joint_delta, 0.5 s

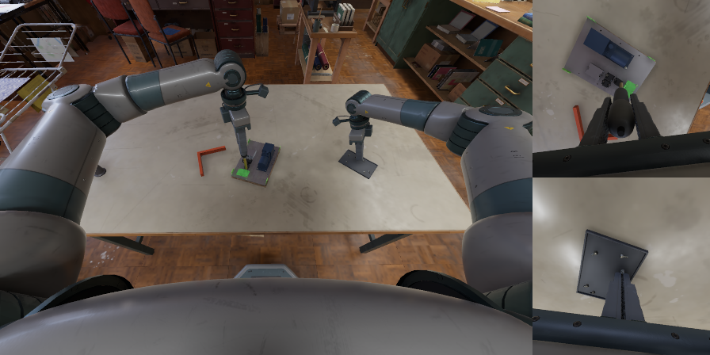R joints 79 39 -101 71 -104 92 -25, 647 -434 19, -21 -35 -91, 87 -50 0, 2. L joints 81 26 -81 103 -97 97 6, 585 84 167, 1 0 -100, -94 -35 -1, 34. Torso joints 693. Base. Head -1 56. Camera 126 -2 645, 55 0 -84, -1 -100 0

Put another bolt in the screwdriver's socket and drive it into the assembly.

R528539533565541509496498 L538499524504542531507490 B500500500 E499500
